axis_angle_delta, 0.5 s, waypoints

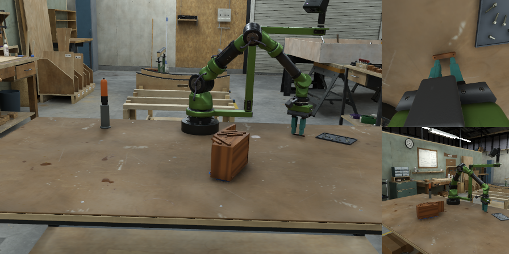R 50 428 22, 0 0 -100, 59 80 0, 25. Camera 1688 -30 473, -97 -1 -26, -1 100 3

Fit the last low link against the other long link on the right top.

position: -1.2 1.0 0.4; rotation: 0.55 -0.20 0.81 0.2; gripper: 7.0
